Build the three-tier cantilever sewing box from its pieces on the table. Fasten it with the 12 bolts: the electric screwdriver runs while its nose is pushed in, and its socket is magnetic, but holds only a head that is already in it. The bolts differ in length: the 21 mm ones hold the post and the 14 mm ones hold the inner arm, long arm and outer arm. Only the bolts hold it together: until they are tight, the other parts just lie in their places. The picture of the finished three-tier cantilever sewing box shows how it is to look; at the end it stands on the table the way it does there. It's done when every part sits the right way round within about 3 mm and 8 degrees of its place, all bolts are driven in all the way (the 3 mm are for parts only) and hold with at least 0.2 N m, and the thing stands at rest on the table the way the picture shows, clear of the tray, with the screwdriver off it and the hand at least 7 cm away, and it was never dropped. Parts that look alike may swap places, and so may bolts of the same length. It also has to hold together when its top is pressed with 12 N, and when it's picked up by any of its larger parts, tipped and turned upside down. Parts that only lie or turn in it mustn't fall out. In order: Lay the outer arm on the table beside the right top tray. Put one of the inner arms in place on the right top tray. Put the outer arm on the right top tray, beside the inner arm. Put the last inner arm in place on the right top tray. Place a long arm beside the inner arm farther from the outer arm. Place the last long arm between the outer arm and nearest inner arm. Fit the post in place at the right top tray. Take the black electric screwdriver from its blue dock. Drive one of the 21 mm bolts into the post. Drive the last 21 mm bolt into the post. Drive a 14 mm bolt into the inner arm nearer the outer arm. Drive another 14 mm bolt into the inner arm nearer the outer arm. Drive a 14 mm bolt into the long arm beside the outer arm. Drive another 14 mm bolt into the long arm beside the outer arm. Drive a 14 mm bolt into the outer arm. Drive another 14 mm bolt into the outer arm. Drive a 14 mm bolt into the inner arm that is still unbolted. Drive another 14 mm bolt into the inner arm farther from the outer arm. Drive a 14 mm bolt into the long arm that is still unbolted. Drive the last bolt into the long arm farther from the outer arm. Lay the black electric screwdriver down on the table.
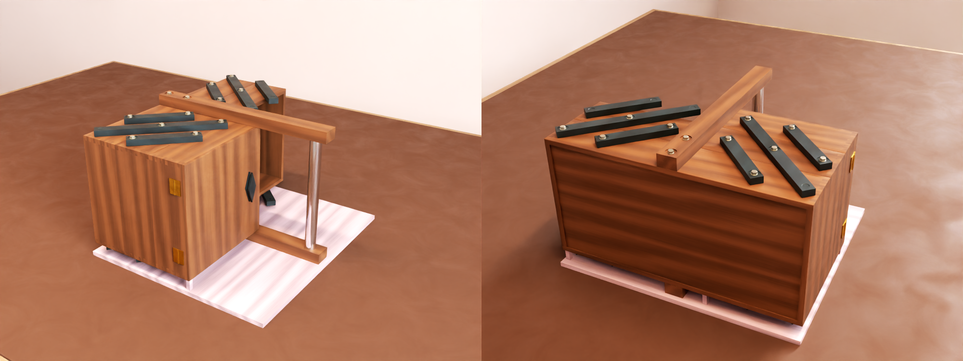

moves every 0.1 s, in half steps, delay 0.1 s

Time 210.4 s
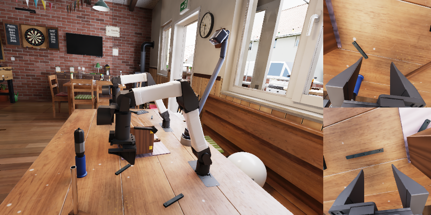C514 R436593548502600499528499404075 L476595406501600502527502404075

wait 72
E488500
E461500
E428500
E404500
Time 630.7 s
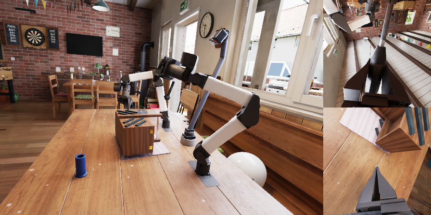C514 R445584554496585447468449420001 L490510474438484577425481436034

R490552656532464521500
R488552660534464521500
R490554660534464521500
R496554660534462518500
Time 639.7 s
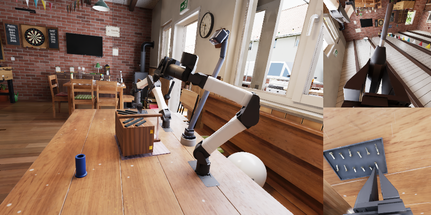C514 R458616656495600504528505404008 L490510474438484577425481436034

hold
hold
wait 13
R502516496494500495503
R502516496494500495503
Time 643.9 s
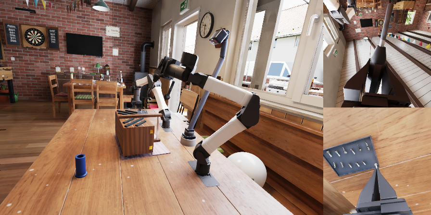C514 R455606645494600498522499402001 L490510474438484577425481436034

R474458322462534498500
R479458327462536498500
R479454331464536496500
R481448331464538496500
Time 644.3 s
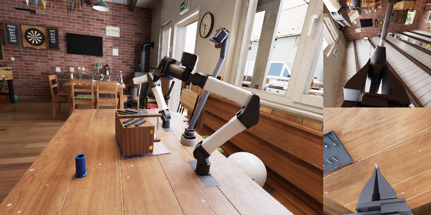C514 R449602624492598484512485402001 L490510474438484577425481436034

R481444333466538495500
R484442334466538495500
R488440334465536492500
R492440334465536490500
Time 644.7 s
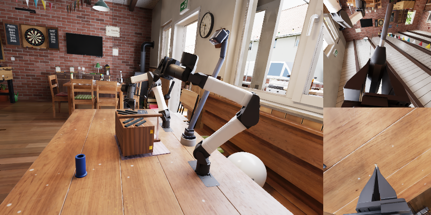C514 R445597603491596473500473404001 L490510474438484577425481436034

R496438337463536488500
R500440339463536486500
R504440342463536484500
R506438342462536482500
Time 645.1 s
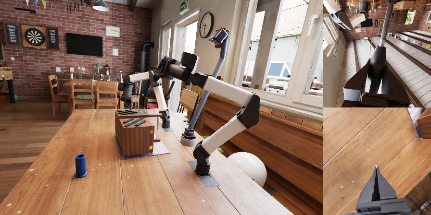C514 R443590583490592461488460409001 L490510474438484577425481436034

R506436344461534484500
R505434346461532484500
R507432346462530482500
R511430346462528480500
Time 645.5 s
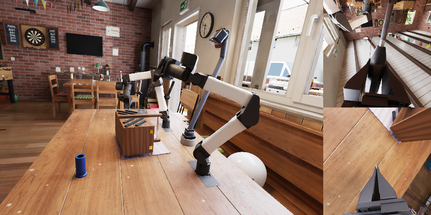C514 R443584563491586450475449418001 L490510474438484577425481436034

R515430349462526476500
R521430351463524472500
R526430356463522468500
R534430359463520464500
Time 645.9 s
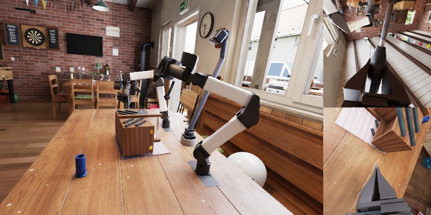C514 R445576543495579439464441428001 L490510474438484577425481436034

R540430361464518462500
R544428362464514458500
R548426364466512456500
R550426366466508454500
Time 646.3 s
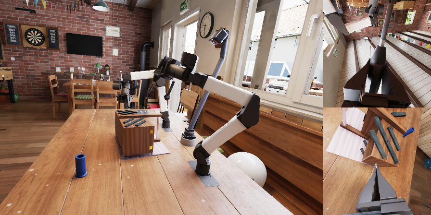C514 R451569524504570429451439437001 L490510474438484577425481436034

R549428368471506453500
R547428370471502451500
R553426375475500451500
R556422379477496449500
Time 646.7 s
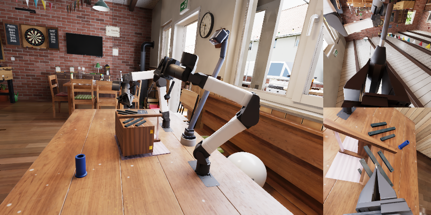C514 R458562506518560422439444443001 L490510474438484577425481436034

R562420384479494450500
R566418386481490450500
R571422389485486452500
R575426395486484454500
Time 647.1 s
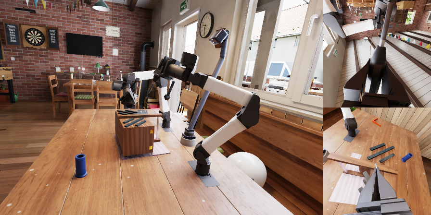C514 R469553491533549419432453444001 L490510474438484577425481436034

R569430408490484463500
R561432428491486473500
R551430455495492485500
R540432478496498496500
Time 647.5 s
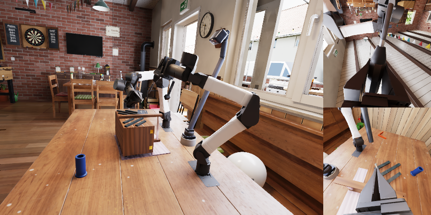C514 R480545479547541422431462439001 L490510474438484577425481436034

R529438493498500500500
R522444500498502504500
R518450504495502506500
hold
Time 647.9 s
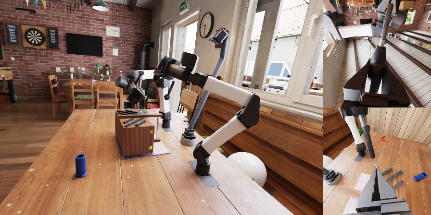C514 R483540477548540422431463438001 L490510474438484577425481436034

hold
hold
hold
hold
hold
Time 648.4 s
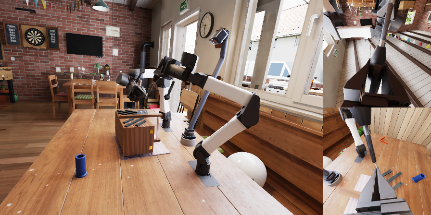C514 R484538477548539422431462439001 L490510474438484577425481436034

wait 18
R510486499500500500500 L513434491507496527500
R512490497500498496500 L515432493510498525500
R515492495501498494500
R517490496501498494500
R516484498499496494500 L511442493508498523500
R518478500495496493500 L507452493506496519500
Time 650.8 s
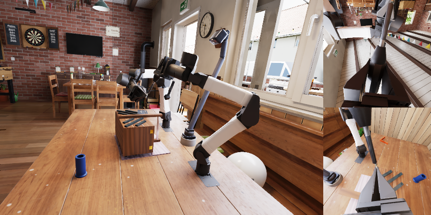C514 R485538476549539422431463438001 L490510474438484577425481436034

R518474502492494495500 L505458492506496517500
R520470504 L503464494505496515500
R518470504492494495500
L501464492
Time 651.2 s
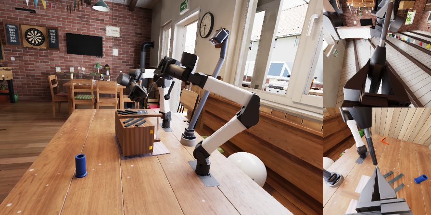C514 R486538476550538422431464438001 L490510474438484577425481436034

hold
hold
L503464494
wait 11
R516474502494496495500 L501468494505496513500
R520468504491494493500 L501470494
R526460505489492491500 L499474494503496510500
R521460506489494491500 L497478494
R513464507491496493500 L496482496503496508500
R511464507490496495500 L494486495501496506500
R513462507488496495500 L494488495
R515456510484494496500 L492488495502496504500
R519450512478490498500
R521448514476488498500
R521448514476488500500
R519454512480490498500
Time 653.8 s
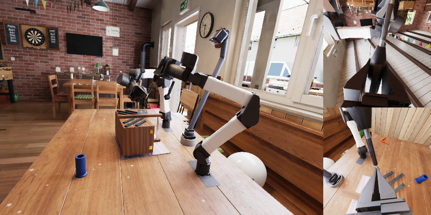C514 R486537476550538422430464438001 L490510474438485577425481436034

R513460509486494499500
R511462509488496497500
hold
R515456512482494498500
R519450514478490500500
R519448516476488500500
R519448516476488502500
R515454514480490500500
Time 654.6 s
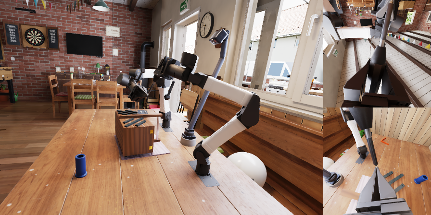C514 R485537477549538422431462438001 L490510474438485577425481436034

R511460509486496499500
R514462505490496495500
R518460504491496493500
R524456504487492493500
R527450509482490494500
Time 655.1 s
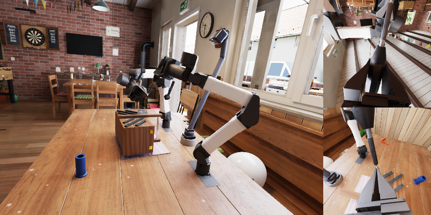C514 R486537476550538422431462438001 L490510474438485577425481436034

R529448509480488494500
hold
R528454505485490492500
R524458502491494493500
R520462504490494495500
R515462508488496499500
hold
R515462508486494501500
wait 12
R521454510484492498500 L490500495500496500500
R531438513478488496500 L482522494497494494500
R541422516473484493500 L478544496493494485500
R550406521467480493500 L472568495492494477500
R560392524461476490500 L468586495489492471500
R567382529457472490500 L466598495487492465500
R569378531455470487500 L469604493487492465500
R569378533 L469602493
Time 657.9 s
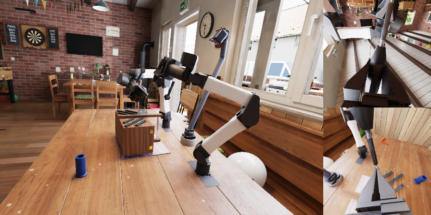C514 R486537476550537422431462438001 L489512475438487577425481437034

R569378533
hold
R554400527463476492500 L477568492492492475500
R528442517478488498500 L489512489498492496500
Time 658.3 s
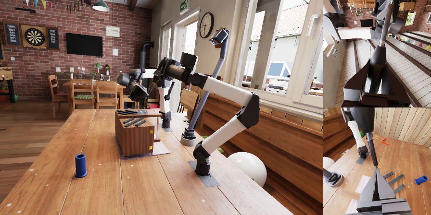C514 R487536476551536422431462438000 L489513475438488578424482437034

R511470511490496501500 L501472488505494511500
R498492504498502504500 L511442487508496521500
R490506501503504506500 L515428487509496527500
R486512499505506509500 L511424489509496529500
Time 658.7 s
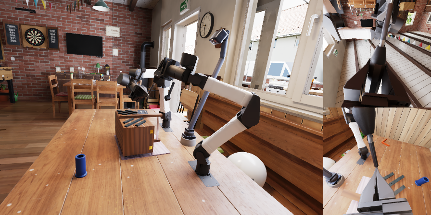C514 R487537477552536422432463437000 L490511474438485577425482437034

R486516499507508509500 L511422487
R488514497
R490512497505506509500 L509424487507494529500
hold
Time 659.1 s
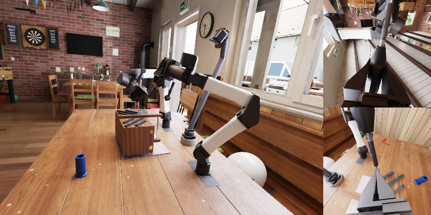C514 R486538477550539422431463437000 L490511474438485577425482436034

hold
hold
hold
hold
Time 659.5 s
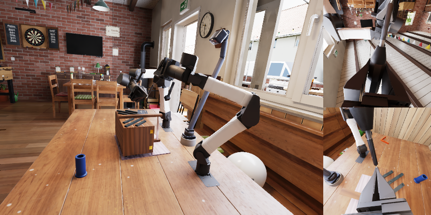C514 R485538476549540422431463438000 L490511474438485577425481436034

hold
hold
hold
hold
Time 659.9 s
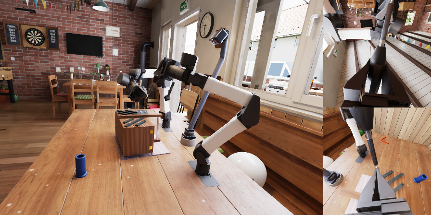C514 R485538476549540422431463438000 L490511474438485577425481436034

hold
hold
hold
hold
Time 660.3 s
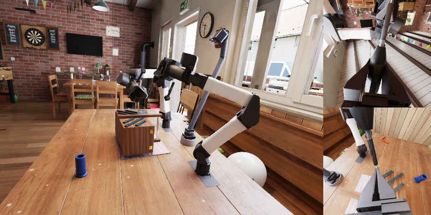C514 R485538476549540422431463438000 L490511474438485577425481436034

hold
hold
hold
hold
hold
hold
hold
hold
hold
L513422489
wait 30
R498502502502502502514
hold
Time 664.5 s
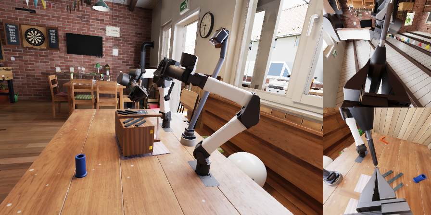C514 R485539476548540422431462438000 L490511474438485577426481436034

hold
hold
R497498506500500500500
R494486518496496498500
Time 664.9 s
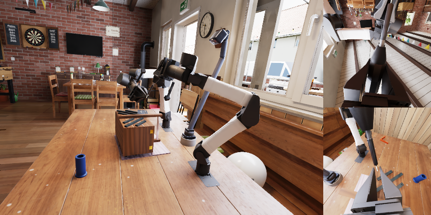C514 R485539476548540422431462438014 L490511474438485577426481436034

R489478529494494497500
R484474539494494499500
R478478542491492509500
R480496544491488525500
